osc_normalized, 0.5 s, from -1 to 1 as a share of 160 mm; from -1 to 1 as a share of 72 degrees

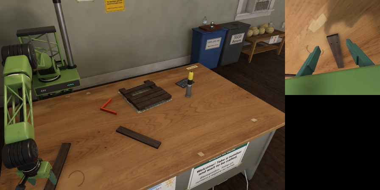R 1051 -94 81, -16 7 -98, -40 -92 0, 79. Base. Camera 1696 81 876, -75 35 -56, 43 90 -1

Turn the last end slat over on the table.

[-0.002, -0.001, -0.006, 0.001, -0.015, -0.063, -0.52, 0.000, 0.000, 0.000]
